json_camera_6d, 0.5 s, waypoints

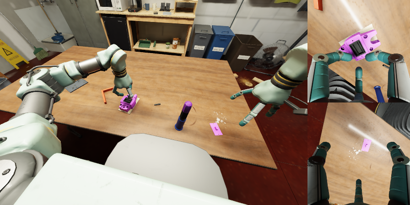R 407 35 442, 0 64 77, -98 -17 14, 142, tips 0 -82 147, 71 41 147, -71 41 147. L -161 -45 620, 0 63 78, 34 -73 59, 35, tips 0 26 133, 22 -13 133, -22 -13 133. Base. Camera 556, 0 -63 -78
{"right": {"position": [0.407, 0.035, 0.442], "rotation": [-0.219, 0.753, -0.620, -0.976, -0.171, 0.137], "gripper": 0.142, "thumb": [0.000, -0.082, 0.147], "index": [0.071, 0.041, 0.147], "middle": [-0.071, 0.041, 0.147]}, "left": {"position": [-0.161, -0.045, 0.620], "rotation": [-0.942, -0.260, 0.213, 0.337, -0.732, 0.592], "gripper": 0.035, "thumb": [0.000, 0.026, 0.133], "index": [0.022, -0.013, 0.133], "middle": [-0.022, -0.013, 0.133]}, "base": [0.000, 0.000, 0.000]}

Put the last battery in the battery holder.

{"right": {"position": [0.407, 0.035, 0.443], "rotation": [-0.219, 0.753, -0.620, -0.976, -0.170, 0.138], "gripper": 0.142, "thumb": [0.000, -0.082, 0.147], "index": [0.071, 0.041, 0.147], "middle": [-0.071, 0.041, 0.147]}, "left": {"position": [-0.065, -0.040, 0.631], "rotation": [-0.997, -0.058, 0.048, 0.075, -0.774, 0.629], "gripper": 0.008, "thumb": [0.000, 0.013, 0.126], "index": [0.006, -0.004, 0.123], "middle": [-0.006, -0.003, 0.123]}, "base": [0.000, 0.000, 0.000]}
